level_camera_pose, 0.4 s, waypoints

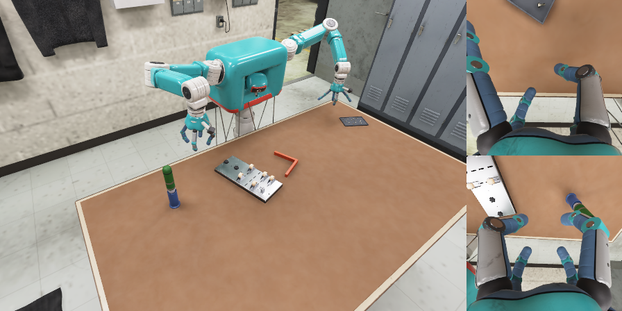R -132 585 775, -6 100 5, -99 -7 12, 63, tips 0 -38 123, 39 0 123, 0 39 123, -38 0 123. L 633 804 1479, 1 100 -1, -18 -1 -98, 42, tips 0 28 124, 96 0 108, 0 -28 123, -92 0 112. Base. Camera 895, 0 65 76, 100 0 0
R467646444494600505401493512063t500500500i500500500m500500500r500500500 L658701620501600499482499402042t500500500i500500500m500500500r500500500 B500500500

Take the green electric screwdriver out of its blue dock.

R441647435497600502406497533064 Lr496500496
